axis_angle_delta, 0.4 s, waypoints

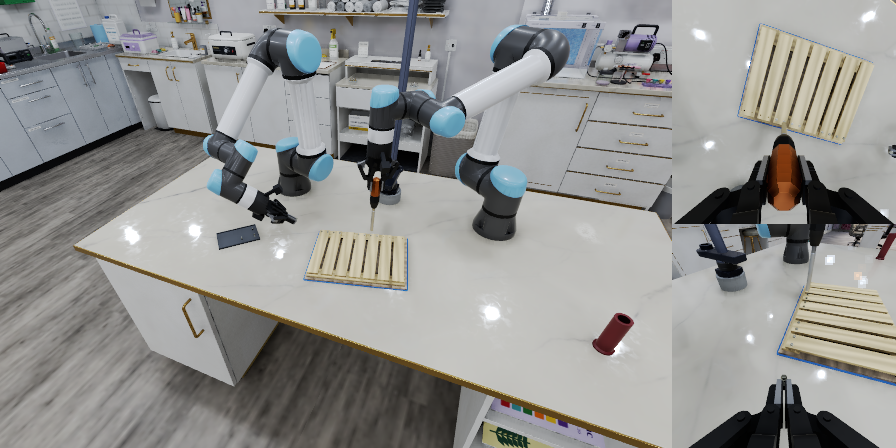R 374 -263 83, -39 68 -63, 87 50 0, 2. L 285 24 236, 3 -3 -100, 50 -87 4, 29. Camera 1223 292 805, -73 -32 -60, -39 92 -3

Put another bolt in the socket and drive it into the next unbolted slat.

right position: 0.0 0.0 0.0; gripper: 0.0
left position: 1.3 -11.2 2.7; rotation: -0.87 -0.50 0.01 18.2; gripper: 1.0
